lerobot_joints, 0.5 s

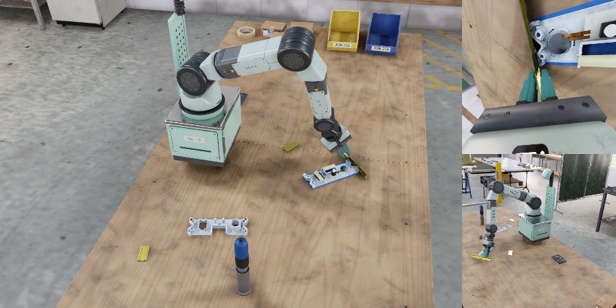R joints 10 61 19 111 -10 -12 -123, 508 80 30, 37 30 -88, -68 -55 -48, 13. Camera 523 -1309 1183, -24 72 -65, 96 27 -5
{"j1.pos": 10.1, "j2.pos": 61.1, "j3.pos": 19.3, "j4.pos": 110.8, "j5.pos": -10.0, "j6.pos": -12.3, "j7.pos": -122.5, "grip.pos": 14}

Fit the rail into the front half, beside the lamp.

{"j1.pos": 9.6, "j2.pos": 62.2, "j3.pos": 19.0, "j4.pos": 109.6, "j5.pos": -10.1, "j6.pos": -12.3, "j7.pos": -122.4, "grip.pos": 14}
